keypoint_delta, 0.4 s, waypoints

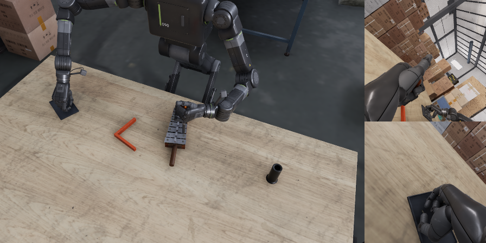R -556 1076 974, 0 100 0, -16 0 -99, 5, tips 17 32 106, 18 61 108, 6 43 74, -10 40 66, -22 39 59. L -34 847 804, -87 -17 47, 46 10 88, 0, tips 68 -94 79, 22 -33 69, 5 -29 60, -12 -28 58, -29 -50 72. Base. Camera 1083, 1 77 64, 100 -1 0

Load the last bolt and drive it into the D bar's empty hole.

R500508500499501500499501500t500501500i500500500m500500500r500500499l500499500 L500499500500501500500501500t496498500i501498495m500496498r500497496l500500499 B500500500
